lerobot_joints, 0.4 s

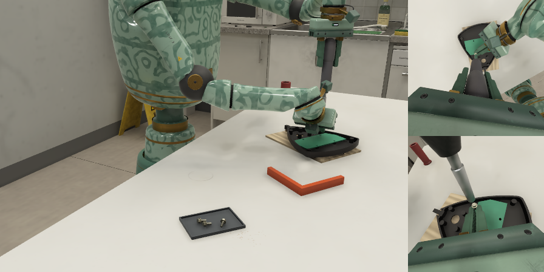R joints 37 1 -29 60 90 -80 125, 508 49 49, 1 81 -58, 100 -1 0, 4. L joints 75 14 -62 85 120 -140 62, 508 60 244, 0 0 -100, -80 -60 0, 35. Torso joints 349. Base. Camera 777 -1150 455, -46 82 -34, 87 49 0
{"right_j1.pos": 37.3, "right_j2.pos": 0.7, "right_j3.pos": -29.3, "right_j4.pos": 59.5, "right_j5.pos": 90.3, "right_j6.pos": -80.4, "right_j7.pos": 125.5, "right_grip.pos": 3, "left_j1.pos": 75.3, "left_j2.pos": 13.9, "left_j3.pos": -62.2, "left_j4.pos": 84.7, "left_j5.pos": 120.4, "left_j6.pos": -140.1, "left_j7.pos": 62.4, "left_grip.pos": 31, "t1.pos": 349.3, "forward.pos": 0.0, "left.pos": 0.0, "turn_left.pos": 0.0}

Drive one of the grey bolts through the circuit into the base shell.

{"right_j1.pos": 37.2, "right_j2.pos": 0.8, "right_j3.pos": -29.3, "right_j4.pos": 59.6, "right_j5.pos": 90.3, "right_j6.pos": -80.4, "right_j7.pos": 125.5, "right_grip.pos": 0, "left_j1.pos": 73.5, "left_j2.pos": 13.9, "left_j3.pos": -61.8, "left_j4.pos": 84.9, "left_j5.pos": 118.1, "left_j6.pos": -139.2, "left_j7.pos": 61.2, "left_grip.pos": 22, "t1.pos": 349.3, "forward.pos": 0.0, "left.pos": 0.0, "turn_left.pos": 0.0}
